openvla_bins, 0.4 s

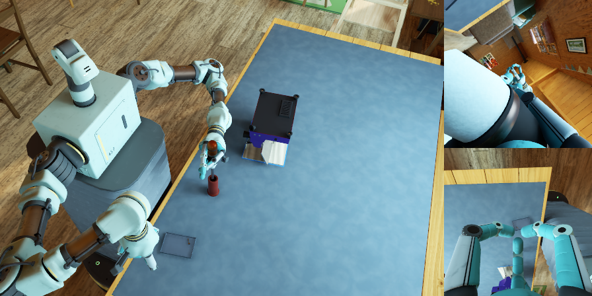R -203 284 992, -1 61 79, -57 -65 50, 14, tips 0 -15 132, 13 7 133, -13 7 132. L -51 78 1241, -17 78 -60, 98 14 -10, 20, tips 0 -21 139, 13 -12 155, -14 -8 155. Base. Camera 2034, 1 -61 -79

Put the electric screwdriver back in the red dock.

128 128 128 128 128 128 25 128 128 128 128 128 128 128 128 128 128 145 151 128 128 128 43 128 128 128 128 128 128 128 129 127 128 128 128
